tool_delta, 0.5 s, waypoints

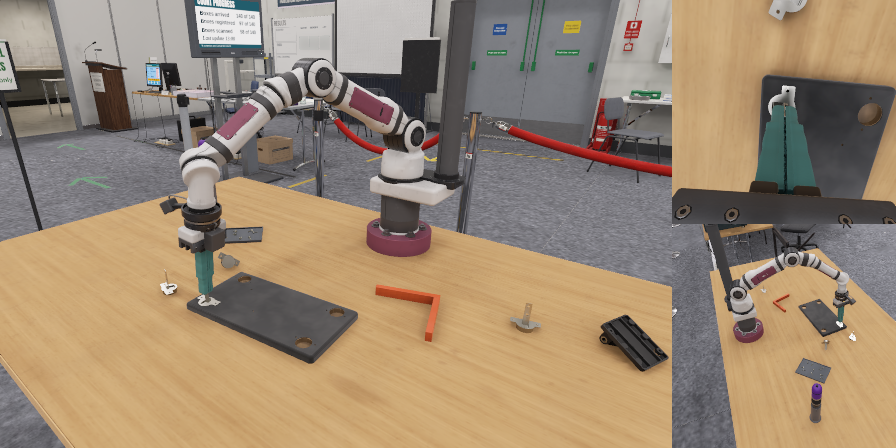R -258 424 718, -9 99 6, 53 0 85, 0. Camera 1232, 0 38 93, 100 0 0

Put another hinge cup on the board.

R501499493500500500514
